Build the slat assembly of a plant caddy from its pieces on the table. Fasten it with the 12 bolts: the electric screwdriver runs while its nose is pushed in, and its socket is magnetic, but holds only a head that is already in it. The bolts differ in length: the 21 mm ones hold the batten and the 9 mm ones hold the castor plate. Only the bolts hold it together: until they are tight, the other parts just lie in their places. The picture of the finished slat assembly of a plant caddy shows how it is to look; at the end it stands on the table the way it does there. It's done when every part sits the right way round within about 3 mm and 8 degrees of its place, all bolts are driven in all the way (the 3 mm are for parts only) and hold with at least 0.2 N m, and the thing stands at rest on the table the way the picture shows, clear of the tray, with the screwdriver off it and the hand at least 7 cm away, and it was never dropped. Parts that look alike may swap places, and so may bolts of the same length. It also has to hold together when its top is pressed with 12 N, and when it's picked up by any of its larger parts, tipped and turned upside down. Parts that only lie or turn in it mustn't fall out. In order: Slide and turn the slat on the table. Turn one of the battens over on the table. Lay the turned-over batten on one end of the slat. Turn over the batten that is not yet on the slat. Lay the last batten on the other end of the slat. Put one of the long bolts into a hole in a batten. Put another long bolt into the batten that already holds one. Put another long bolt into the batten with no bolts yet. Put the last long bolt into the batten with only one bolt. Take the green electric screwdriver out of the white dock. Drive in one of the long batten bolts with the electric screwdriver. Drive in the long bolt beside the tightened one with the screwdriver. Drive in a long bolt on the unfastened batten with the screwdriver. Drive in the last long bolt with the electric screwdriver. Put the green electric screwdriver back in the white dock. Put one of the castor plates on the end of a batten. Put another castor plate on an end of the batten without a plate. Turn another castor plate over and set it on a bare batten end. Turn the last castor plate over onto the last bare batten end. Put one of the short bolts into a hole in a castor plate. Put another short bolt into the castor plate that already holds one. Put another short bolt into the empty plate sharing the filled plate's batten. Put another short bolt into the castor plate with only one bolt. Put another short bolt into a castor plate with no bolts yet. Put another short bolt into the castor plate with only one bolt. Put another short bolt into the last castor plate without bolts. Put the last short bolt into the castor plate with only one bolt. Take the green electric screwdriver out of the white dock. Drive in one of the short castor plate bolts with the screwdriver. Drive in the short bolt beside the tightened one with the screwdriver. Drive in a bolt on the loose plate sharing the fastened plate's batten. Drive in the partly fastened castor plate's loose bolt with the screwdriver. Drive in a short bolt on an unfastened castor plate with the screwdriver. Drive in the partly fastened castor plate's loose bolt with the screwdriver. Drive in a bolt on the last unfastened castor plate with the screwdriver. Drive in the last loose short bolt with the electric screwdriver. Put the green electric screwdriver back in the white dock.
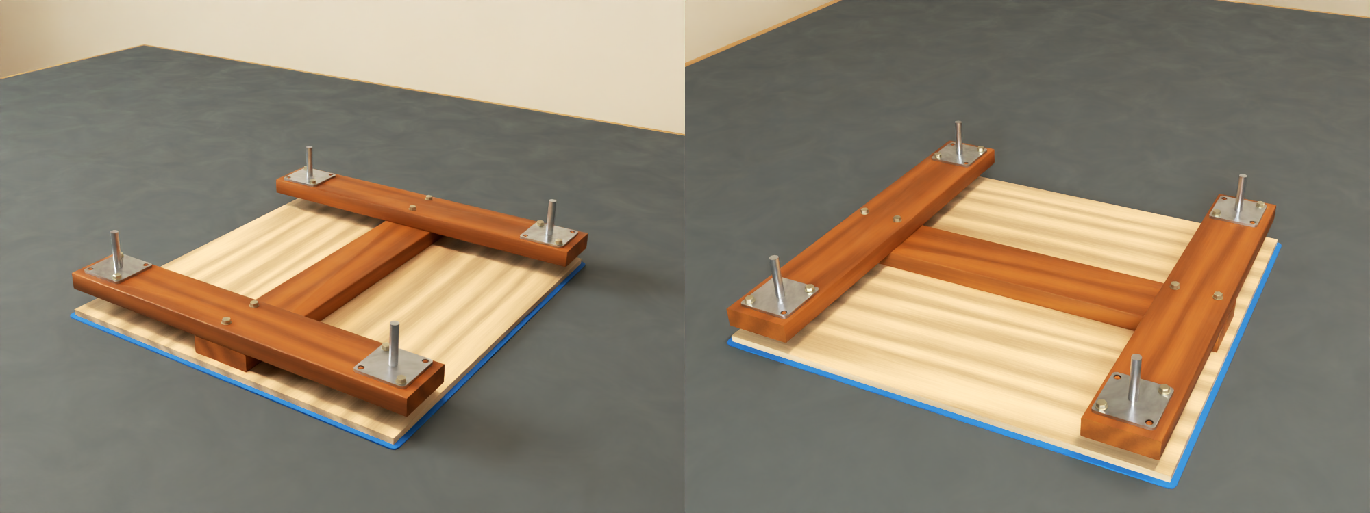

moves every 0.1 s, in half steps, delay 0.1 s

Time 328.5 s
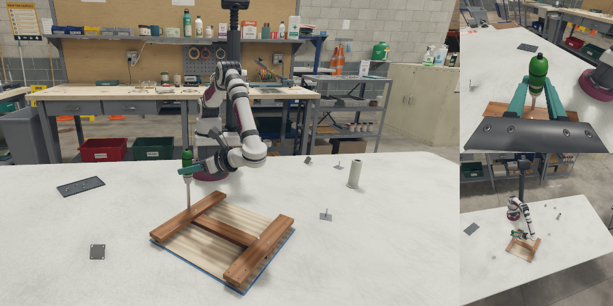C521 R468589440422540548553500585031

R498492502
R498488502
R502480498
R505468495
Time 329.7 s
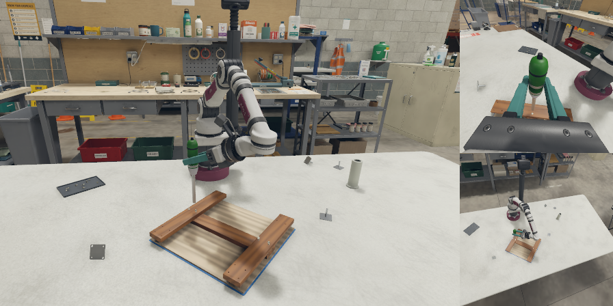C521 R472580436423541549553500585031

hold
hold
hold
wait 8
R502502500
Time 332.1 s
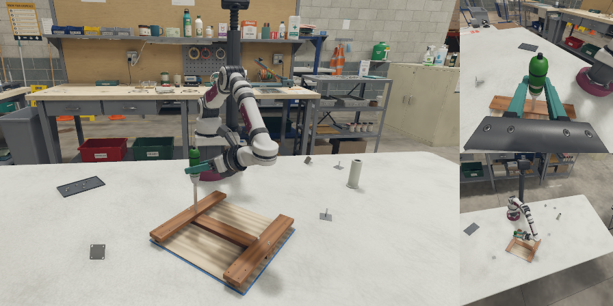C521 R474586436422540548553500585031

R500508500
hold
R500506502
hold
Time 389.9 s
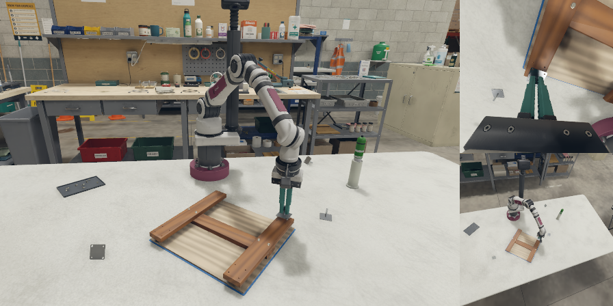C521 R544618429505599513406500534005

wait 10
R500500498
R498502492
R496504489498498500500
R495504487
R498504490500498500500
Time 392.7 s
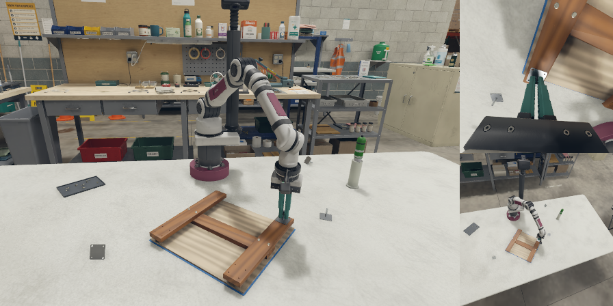C521 R543620426505599513405500533005

hold
hold
R500500500
hold
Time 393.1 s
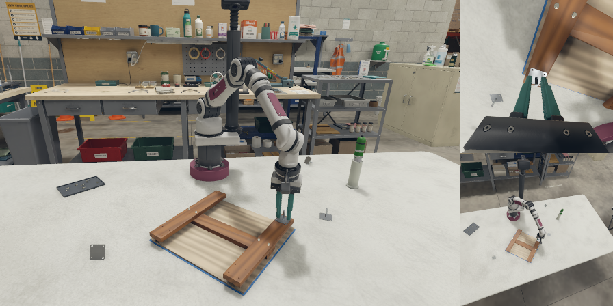C521 R543620426504599512405500533019

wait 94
R500496500
R500490498
R500482498
R500476498
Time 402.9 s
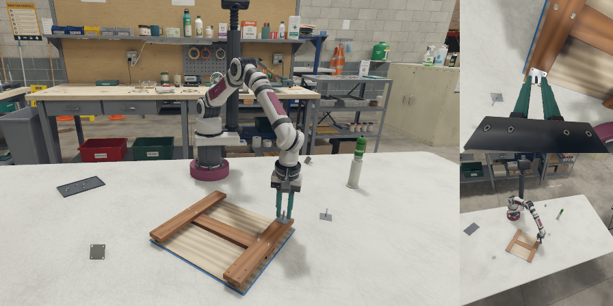C521 R543619426504599512405500533019

R504468497
R510460500
R526460507
R542464516500498500511
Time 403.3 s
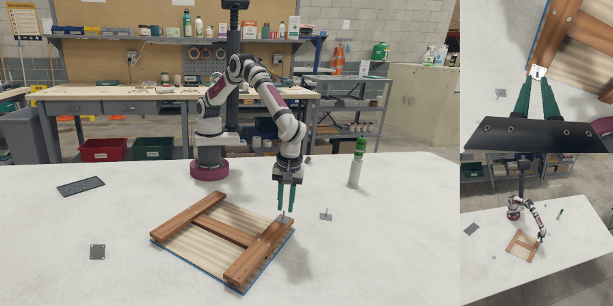C521 R545611425504599512405500533019

R562476524
R580488532502498500500
R587496537502498500500
R585502537500496500500
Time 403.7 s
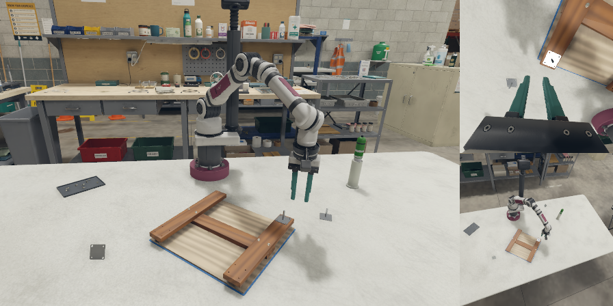C521 R557607430504599512405500531029

R583514536
R578524533502498498500
R563532528
R543540522
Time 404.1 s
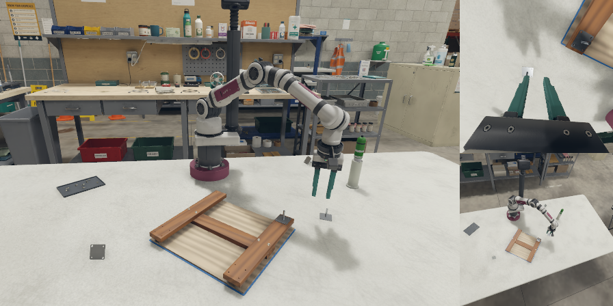C521 R575609438503599513404499529030

R526542515
R512538508
R503528504
R500518502
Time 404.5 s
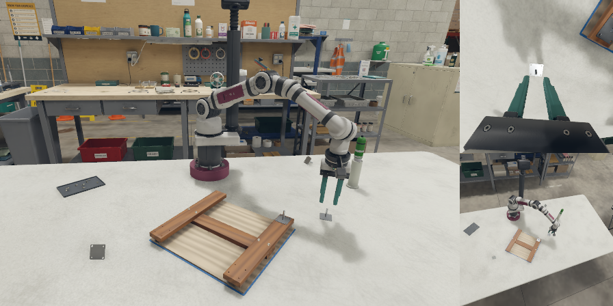C521 R581617442503599513404499529030

R500508500
hold
hold
hold
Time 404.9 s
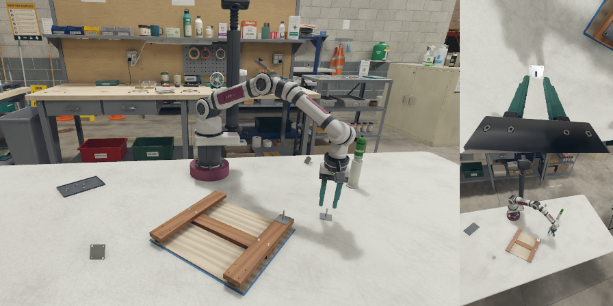C521 R581620442504599513404500529030

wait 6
R500502500
R500506500
R500512502500500500488
R501518504
R501522504
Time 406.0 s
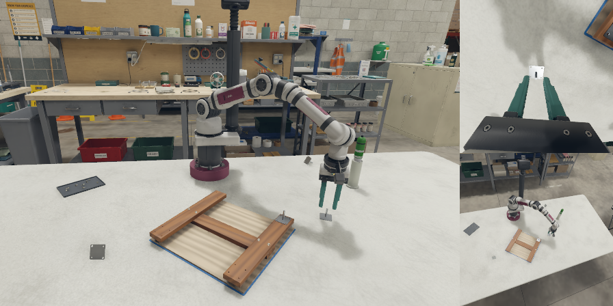C521 R581621442504599513404500529025

R501522504
R501522504
R500520502
R500516502
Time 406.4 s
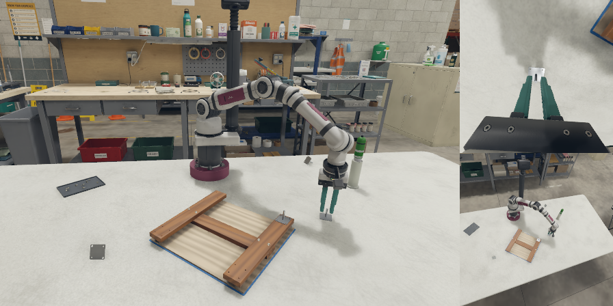C521 R582626443504599513404500529018

R500512502
hold
R500502500
R500500500500500500482
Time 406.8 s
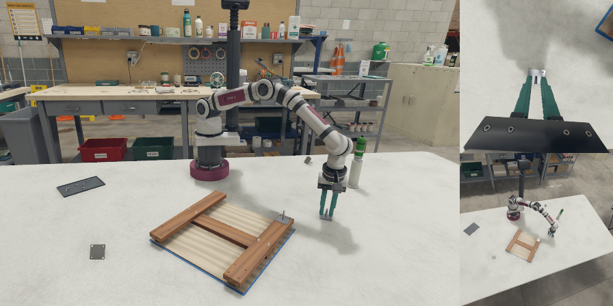C521 R582629443504599513404500529018

hold
hold
hold
hold
hold
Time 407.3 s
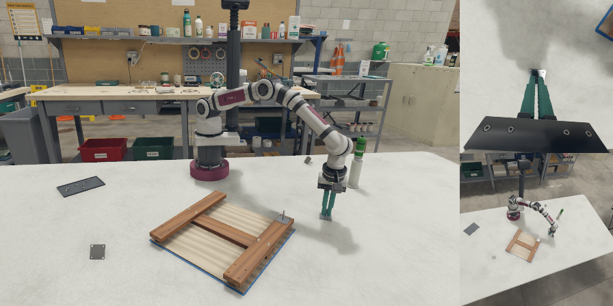C521 R582629443504599513404500529005

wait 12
R500498500
R502494500
R500488498
R491480498
R477476499502502502500
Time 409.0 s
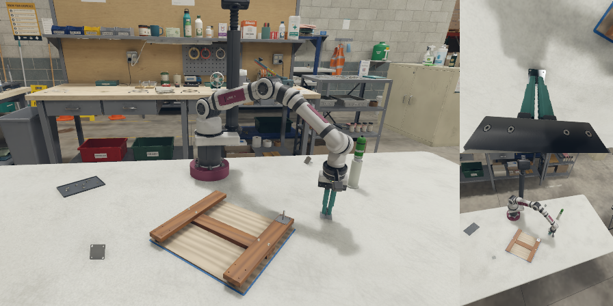C521 R581627443504599513404500529005

R458476496503502504500
R438480497505504505500
R416486497505506505500
R402488500506506507500
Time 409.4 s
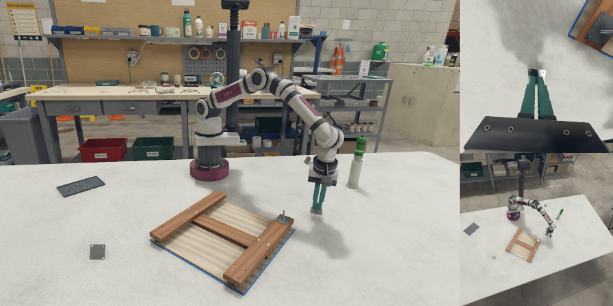C521 R571622442503599515405498532005

R398488503508506507500
R395488508507508505500
R394488512505508505500
R395488516503508504500
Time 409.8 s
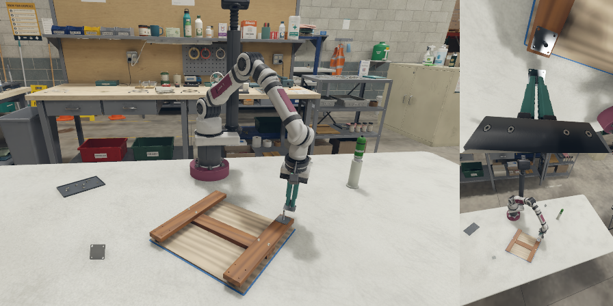C521 R549620443502598519407495537005

R398486519503508504500
R399486523502510502500
R398486521500510500500
R398486521496512499500
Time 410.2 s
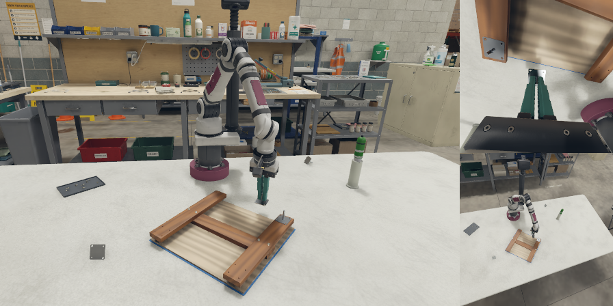C521 R526617447504598519410495544005

R403488526494512499500
R409488533496512501500
R413488545496510501500
R424494548496510501500
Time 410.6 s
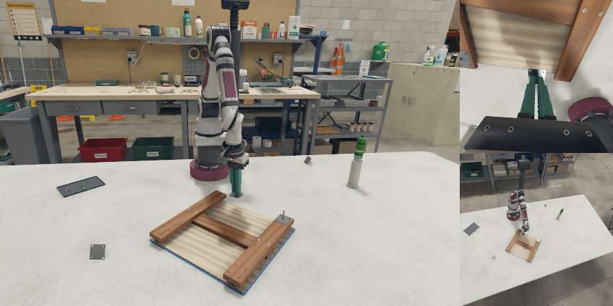C521 R506614453508599514415499552005

R440502545498510502500
R458510533498506502500
R474516522498504502500
R488518513
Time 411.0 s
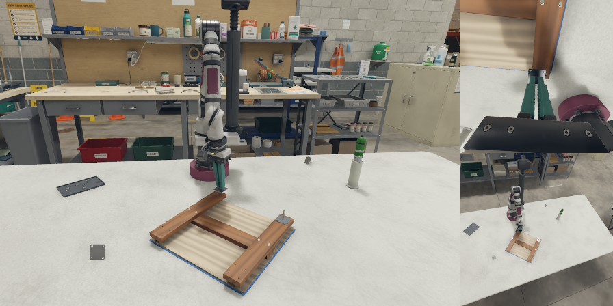C521 R494615462509599511418501557005

R495516505
R498510500
R498504498
hold
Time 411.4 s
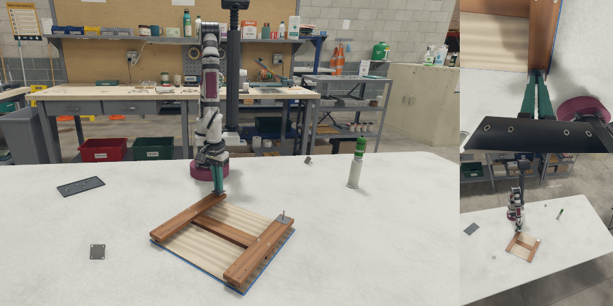C521 R493618463508599511418500558005

hold
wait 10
R499502496
R496504493
R495506495
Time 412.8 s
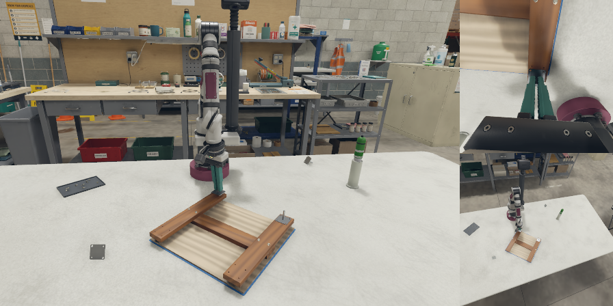C521 R493618462508599511418500558005

R495506497
R498504498
R500504500
R500506500
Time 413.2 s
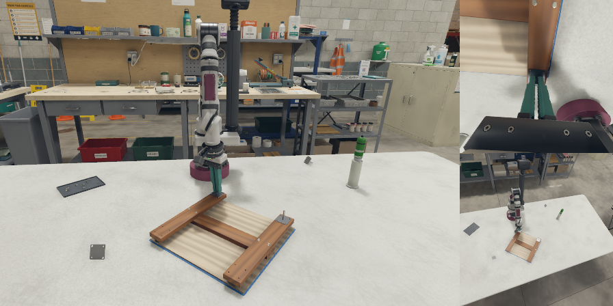C521 R492619462508599511418500558005

R500508500
R500506498
R500506500
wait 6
R500502500
R500502500500500500514
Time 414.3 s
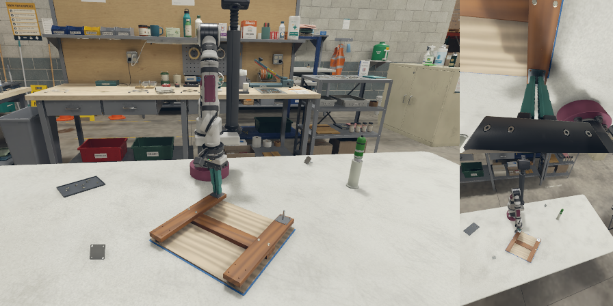C521 R492620461508599511418500558005

hold
hold
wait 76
R500498500
R500494500
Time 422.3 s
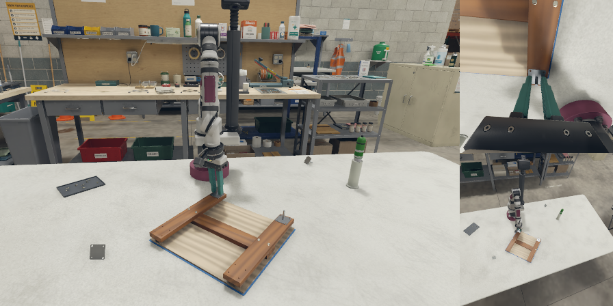C521 R492620461508599511418500558019

R500488498
R499482496
R497478495500504498500
R496476491500508498500
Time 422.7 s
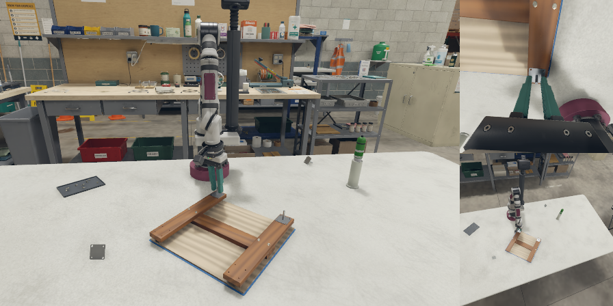C521 R492617461508599511419500558019

R493480485499516496511
R492488479499524494500
R488494474498528492500
R488498470498532490500
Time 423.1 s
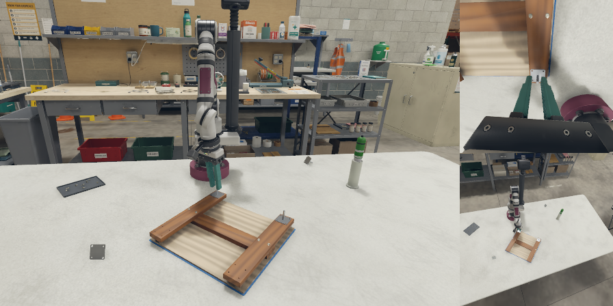C521 R490614458512599509426503567021

R485500468496534491500
R485500468496536493500
R485498466498536490500
R483498467498534490500
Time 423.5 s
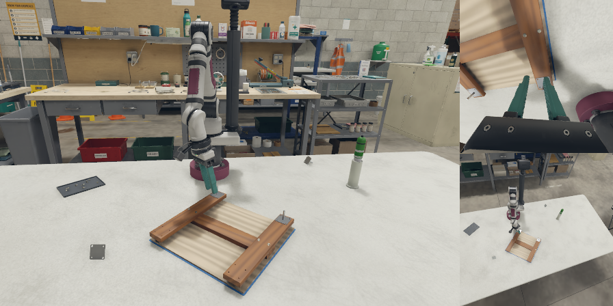C521 R487613450522598502449510585030

R483498467496534491500
R481498467496536491500
R477498468496536491500
R475498468498534490500
